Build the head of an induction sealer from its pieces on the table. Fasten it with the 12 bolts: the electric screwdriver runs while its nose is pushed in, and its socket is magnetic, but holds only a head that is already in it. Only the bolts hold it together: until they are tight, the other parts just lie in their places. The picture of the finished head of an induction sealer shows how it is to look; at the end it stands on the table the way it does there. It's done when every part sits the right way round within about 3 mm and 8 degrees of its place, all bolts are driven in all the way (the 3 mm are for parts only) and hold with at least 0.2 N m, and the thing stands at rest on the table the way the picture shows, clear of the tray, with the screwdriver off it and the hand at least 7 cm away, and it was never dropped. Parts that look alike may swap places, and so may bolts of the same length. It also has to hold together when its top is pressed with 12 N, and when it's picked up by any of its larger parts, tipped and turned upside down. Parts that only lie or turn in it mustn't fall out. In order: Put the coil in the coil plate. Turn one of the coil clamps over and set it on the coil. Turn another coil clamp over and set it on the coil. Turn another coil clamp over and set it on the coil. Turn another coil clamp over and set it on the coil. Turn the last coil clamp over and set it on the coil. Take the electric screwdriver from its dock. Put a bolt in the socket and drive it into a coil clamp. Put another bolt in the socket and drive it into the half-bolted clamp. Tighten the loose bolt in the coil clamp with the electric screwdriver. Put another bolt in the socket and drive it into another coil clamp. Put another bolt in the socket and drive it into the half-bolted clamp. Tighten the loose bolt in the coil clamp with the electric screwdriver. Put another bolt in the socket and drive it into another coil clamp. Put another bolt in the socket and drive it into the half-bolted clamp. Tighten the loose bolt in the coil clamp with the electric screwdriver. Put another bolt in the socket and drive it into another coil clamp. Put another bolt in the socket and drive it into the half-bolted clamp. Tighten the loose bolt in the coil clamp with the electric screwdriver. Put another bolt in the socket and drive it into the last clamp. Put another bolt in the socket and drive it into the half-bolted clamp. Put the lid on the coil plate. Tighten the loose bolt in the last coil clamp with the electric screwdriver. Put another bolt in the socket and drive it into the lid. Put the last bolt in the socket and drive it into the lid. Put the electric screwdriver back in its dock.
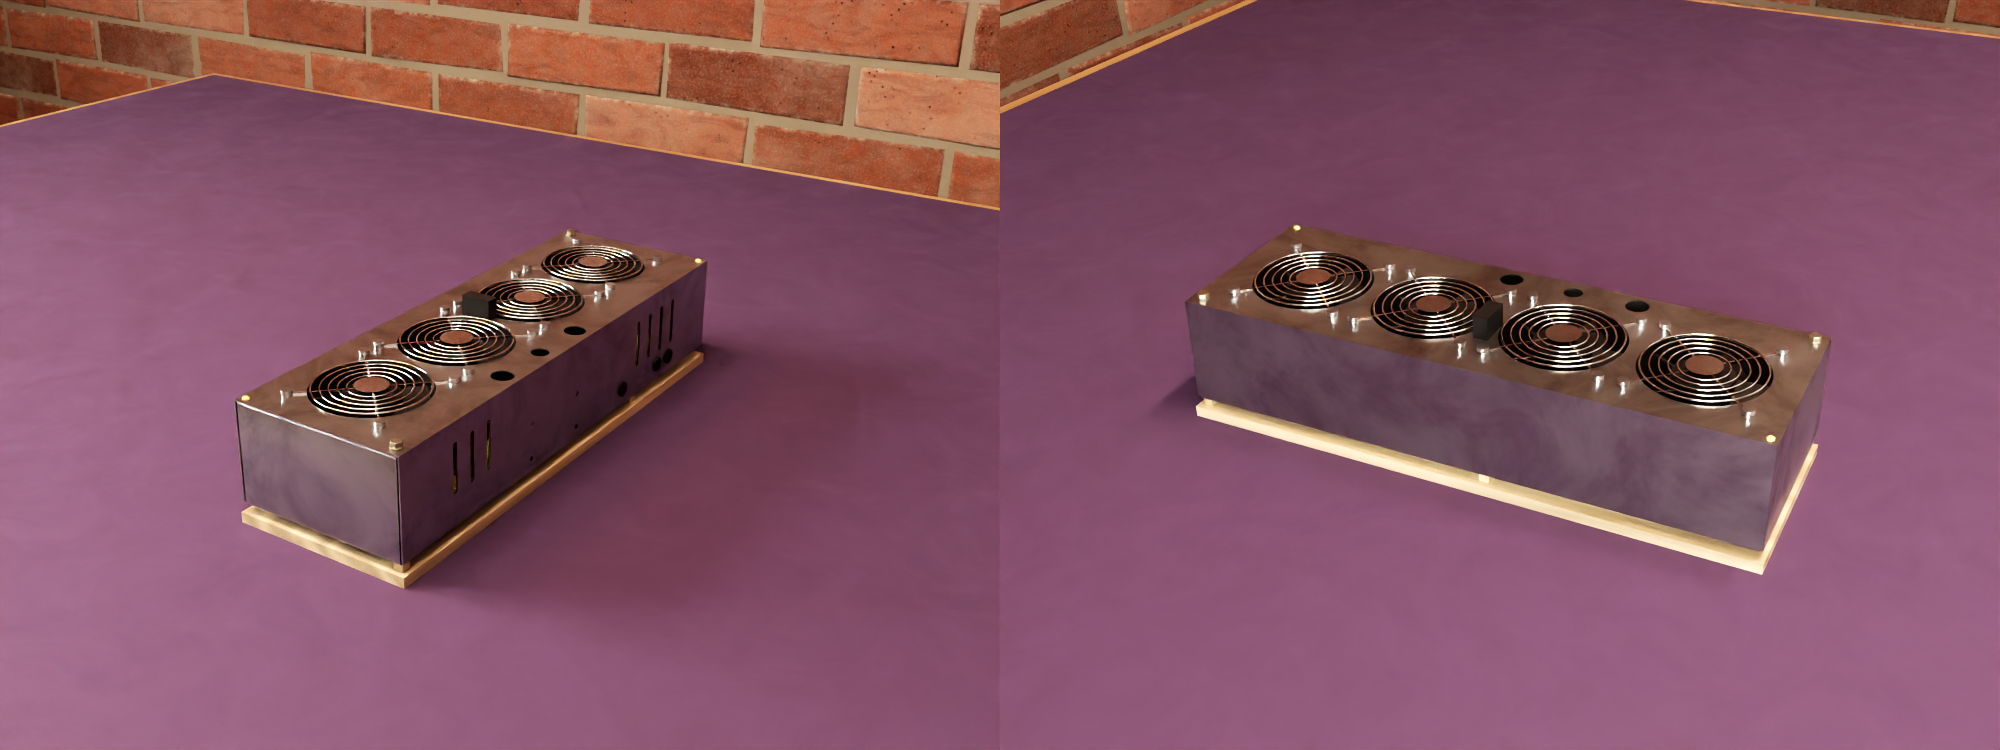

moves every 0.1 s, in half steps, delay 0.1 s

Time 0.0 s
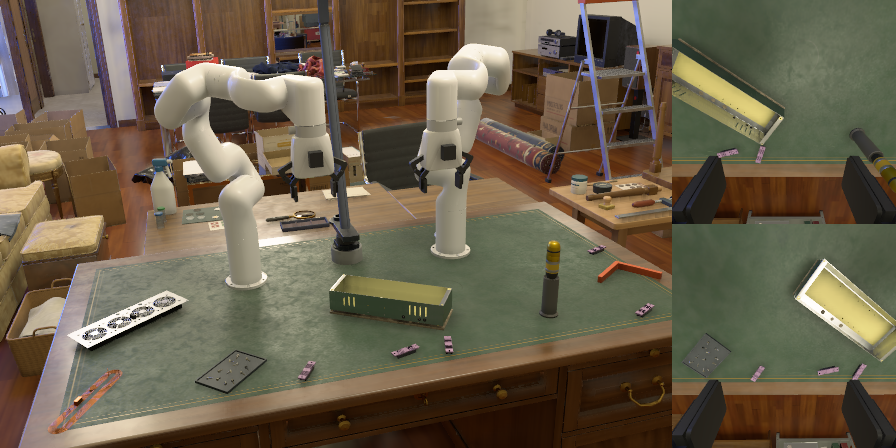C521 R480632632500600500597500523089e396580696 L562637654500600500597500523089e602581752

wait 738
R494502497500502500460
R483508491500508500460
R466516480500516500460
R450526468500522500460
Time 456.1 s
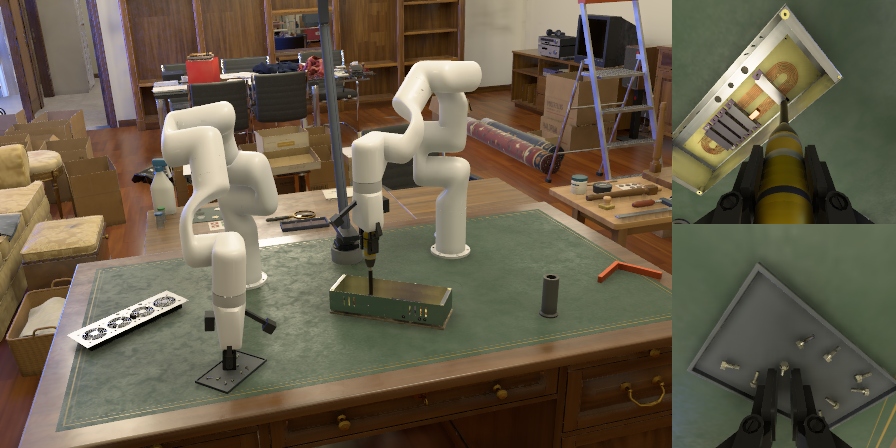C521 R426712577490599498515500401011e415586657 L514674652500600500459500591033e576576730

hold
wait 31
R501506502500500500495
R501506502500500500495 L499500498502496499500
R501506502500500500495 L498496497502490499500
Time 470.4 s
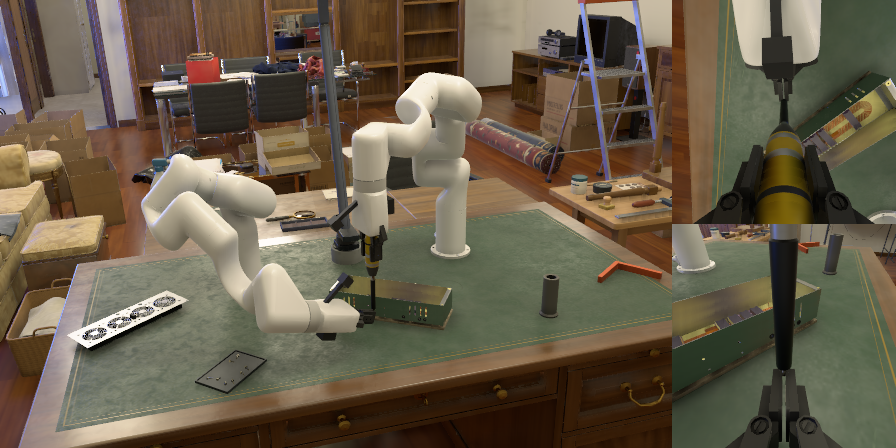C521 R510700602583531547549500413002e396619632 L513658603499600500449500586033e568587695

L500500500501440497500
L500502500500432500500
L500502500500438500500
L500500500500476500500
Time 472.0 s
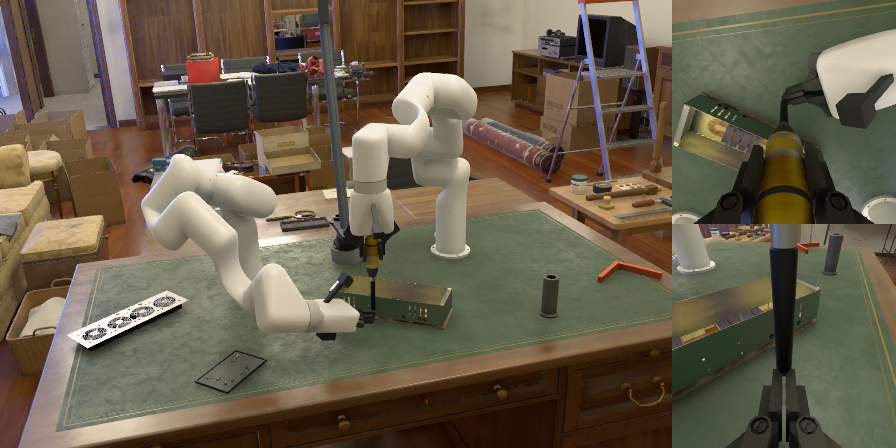C521 R510700602583530547549500413002e396619632 L513658603500600500401500489033e566587696

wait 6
L500496500
hold
hold
hold
hold
L500498500
hold
hold
R500502500500500500510 L500498500
hold
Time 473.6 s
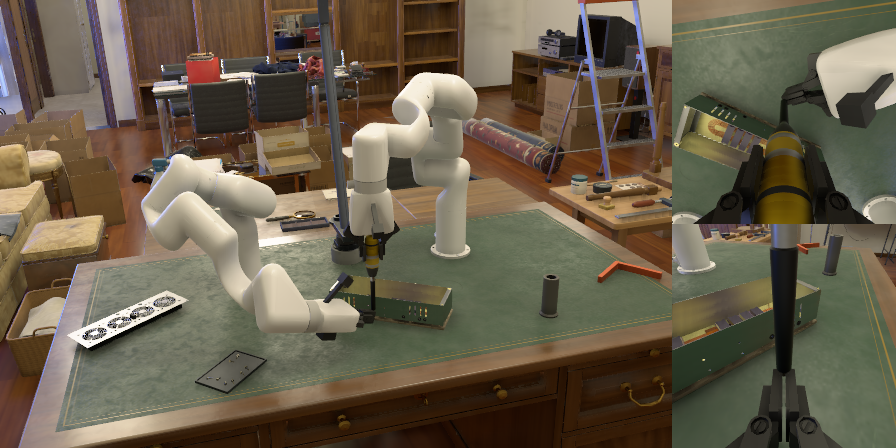C521 R510700602583530547549500413003e396619632 L513658603500600500401500489033e566587696

hold
L500500500500498500500
hold
hold
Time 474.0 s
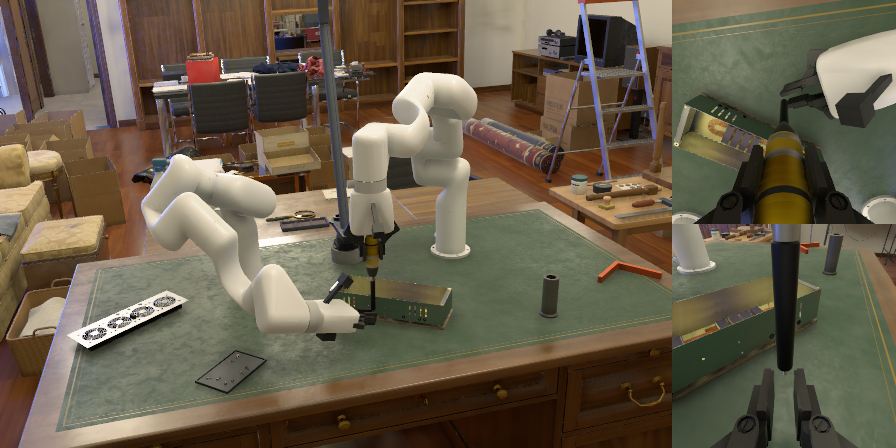C521 R510700602583530547549500413016e396619632 L513658603500600500401500488033e566587696

hold
hold
hold
hold
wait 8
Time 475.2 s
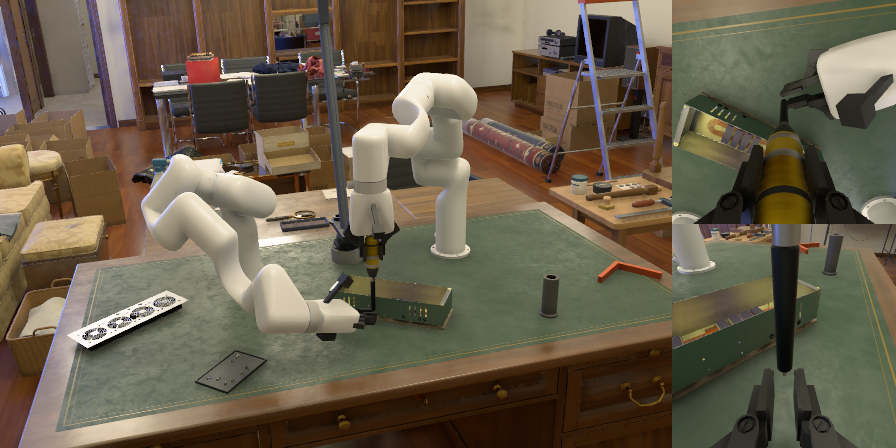C521 R510700602583530547549500413016e396619632 L513658603500600500401500488033e566587696

hold
hold
hold
hold
hold
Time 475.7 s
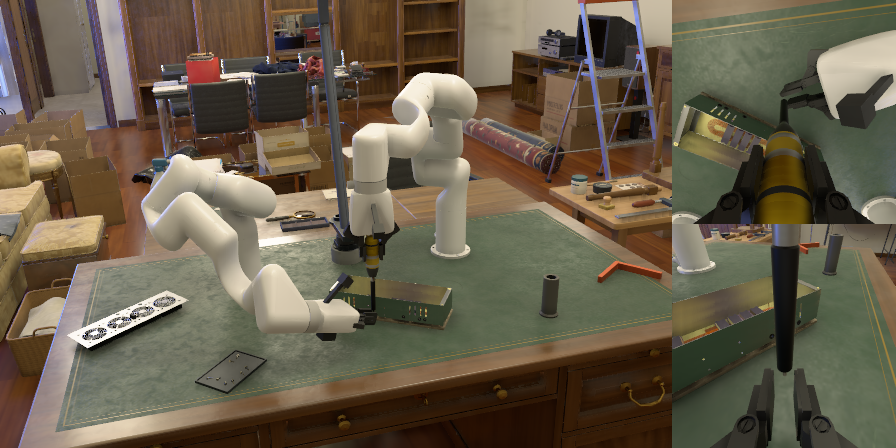C521 R510700602583530547549500413016e396619632 L513658603500600500401500488033e566587696

hold
hold
hold
hold
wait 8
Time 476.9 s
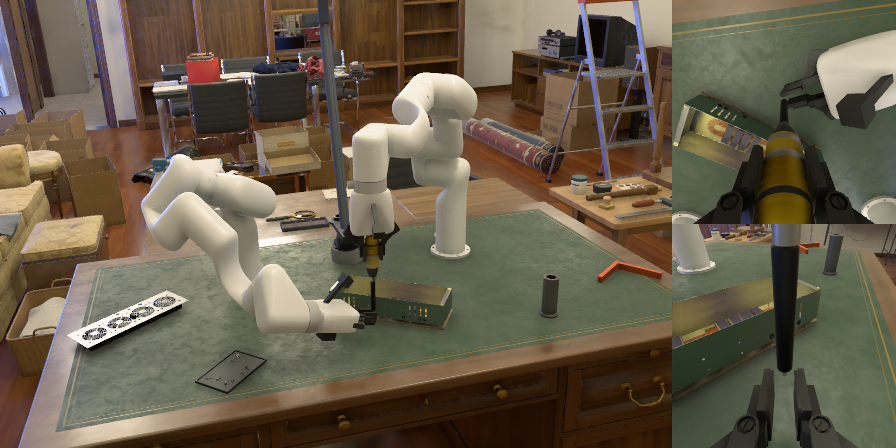C521 R510700602583530547549500413016e396619632 L513658603500600500401500488033e566587696

hold
hold
hold
hold
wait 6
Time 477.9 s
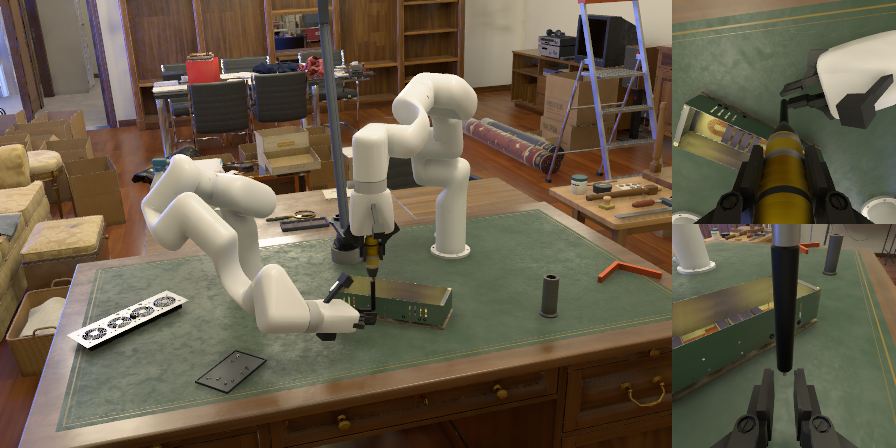C521 R510700602583530547549500413016e396619632 L513658603500600500401500488033e566587696

R490500494 L500488500
R473502485 L500478500
R460502474 L498474513
R457500473 L495482532
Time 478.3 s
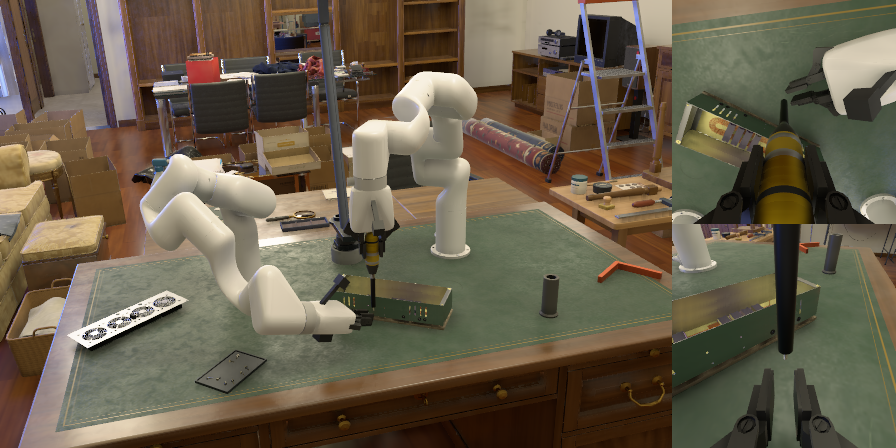C521 R505700599583530547549500413016e395619633 L513655604500600500401500488033e566587696

R464496481503500505500 L489492561
R470494487509504511495 L485496584
R475492491519510521500 L483500601
R468498495534518536500 L482502607
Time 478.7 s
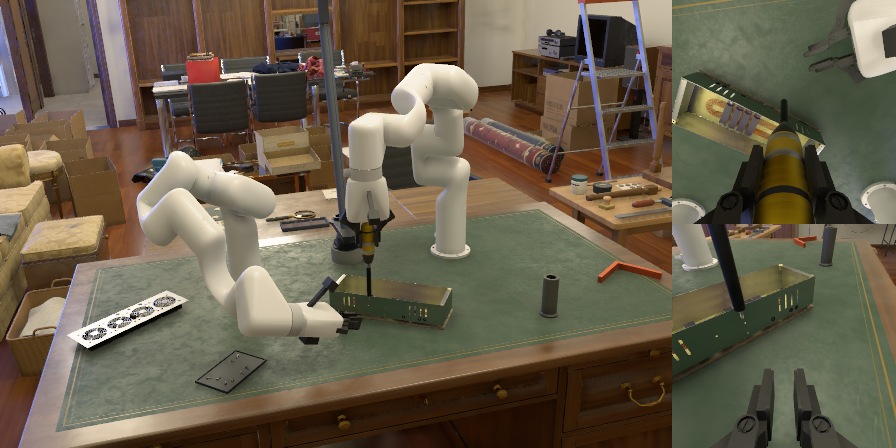C521 R499699596582534546546510412013e394616635 L511655619500600500401500488033e569581708

R455502493545526548500 L483512601
R450500493548532553500 L486526586
R442504491551538558500 L491546562502500499500
R444502490551542558500 L495558532
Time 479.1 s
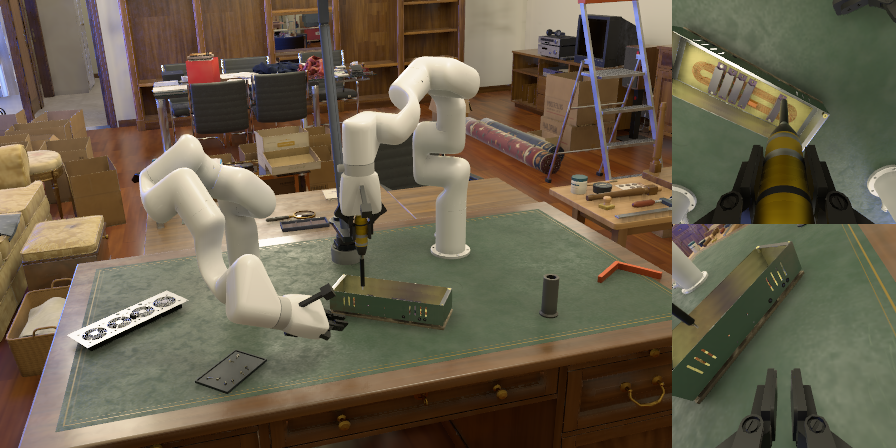C521 R489699594577548542515550415011e399604641 L507660637500600500401500488033e573577719

R447506495550546557500 L502554508
R448502493547548554500 L503542501
R445502492544552553500 L499518498
R444504490544554553500
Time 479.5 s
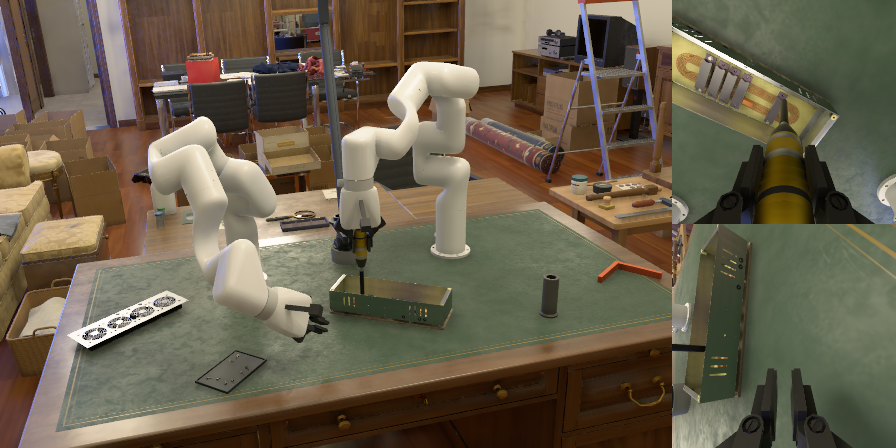C521 R478700593569563536465572440011e406594648 L508669638500600500401500488033e572578718

R446504489543558552500
R446504489539560549500
R445502488536564548500
R446502489534566548500
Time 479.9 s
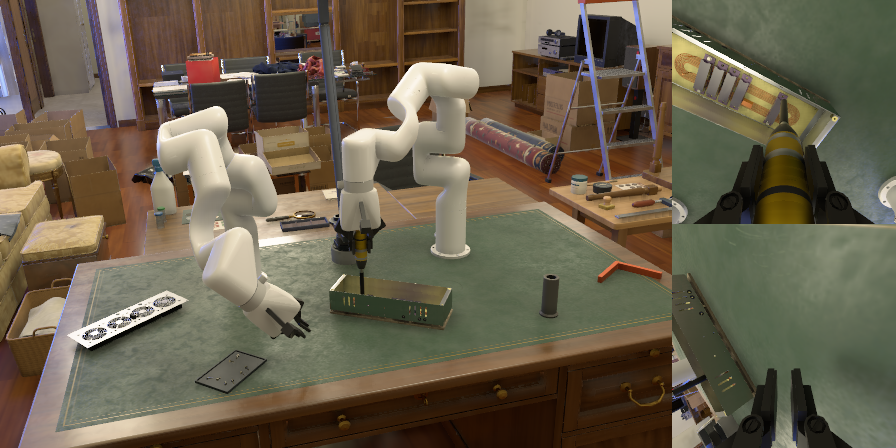C521 R467700590558576529424564485011e412588654 L508669638500600500401500488033e572578718

R444502490533568546500
R443500488529570543500
R443502488525572541500
R444502490524574539500
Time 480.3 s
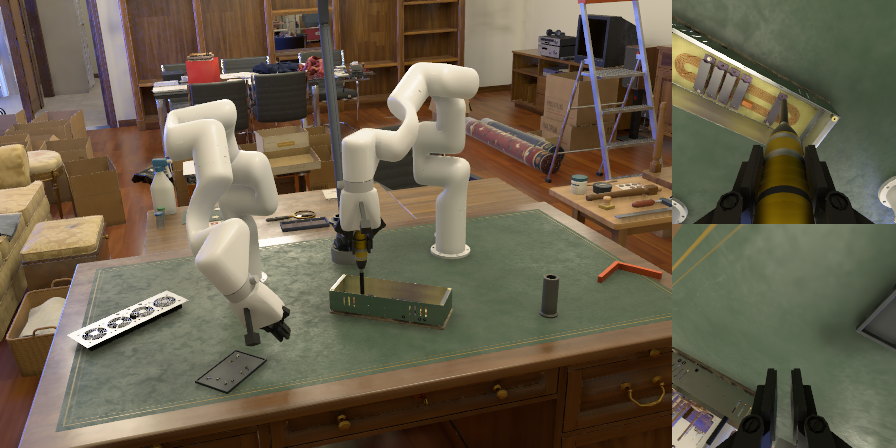C521 R455701588545587520415536537011e417584660 L508669638500600500401500488033e572578718

R444502490521576537500
R444502490518576536500
R444498490514578533500
R441498489511582533500
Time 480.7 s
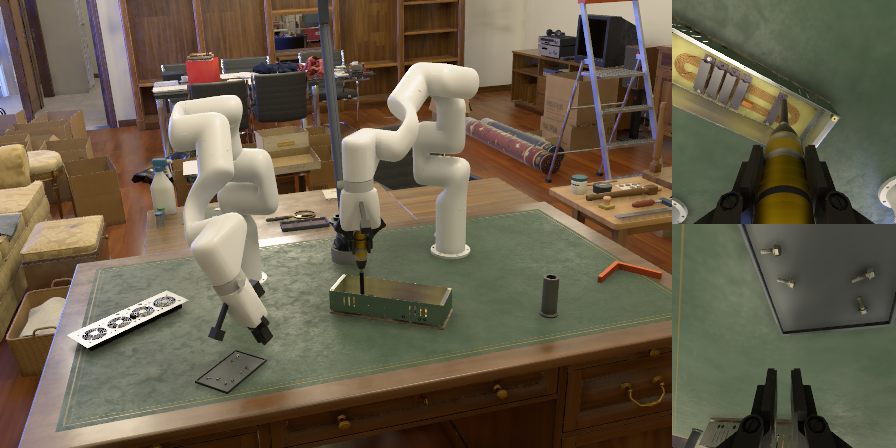C521 R444701586532594511442510581011e419582665 L508669638500600500401500488033e572578718

R441498489508582530500
R448502490506580527500
R454504492503574521500
R461504492499564519500
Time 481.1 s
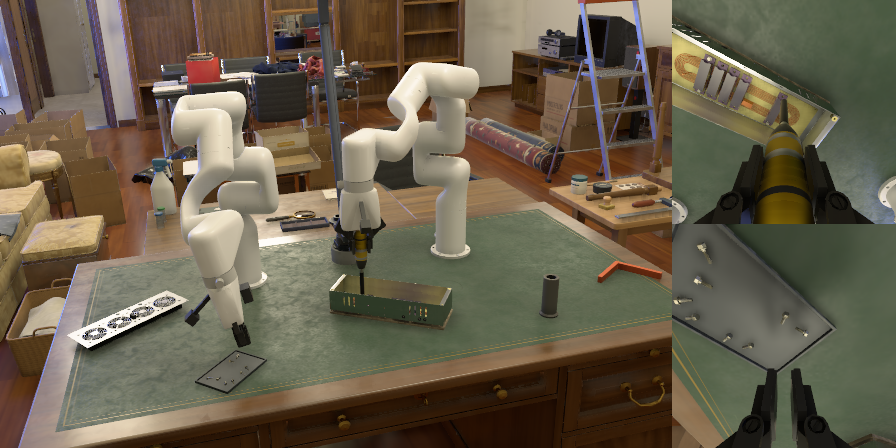C521 R432701584517598502494499600011e421580668 L508669638500600500401500488033e572578718

R472508495499546514500
R481512495498528508500
R490514499500514504500
R497508499
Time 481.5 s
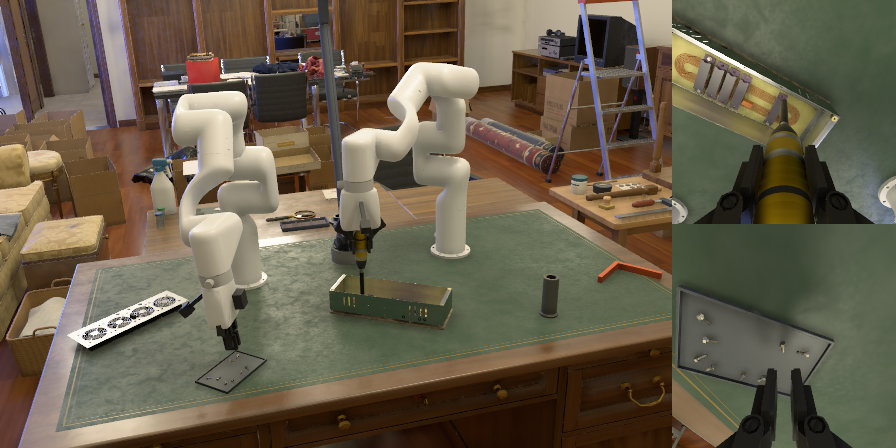C521 R428703583510599498518500598011e421580668 L508669638500600500401500488033e572578718

hold
hold
hold
hold
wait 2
